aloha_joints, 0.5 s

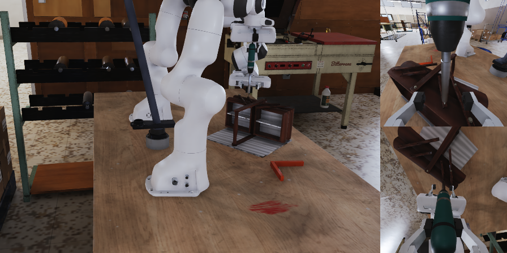R joints 30 14 25 93 -6 74 -19, 451 133 389, 1 0 -100, -96 26 -1, 30. L joints -18 18 20 134 67 87 29, 461 148 212, -34 -93 -14, -94 34 0, 56. Camera -231 -1581 674, 22 91 -34, 98 -22 3
[-0.312, 0.308, 0.357, 2.347, 1.172, 1.511, 0.507, 0.70, 0.519, 0.240, 0.431, 1.631, -0.108, 1.296, -0.335, 0.38]

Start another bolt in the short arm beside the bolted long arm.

[-0.312, 0.308, 0.357, 2.347, 1.172, 1.511, 0.507, 0.70, 0.519, 0.242, 0.430, 1.639, -0.109, 1.286, -0.335, 0.00]
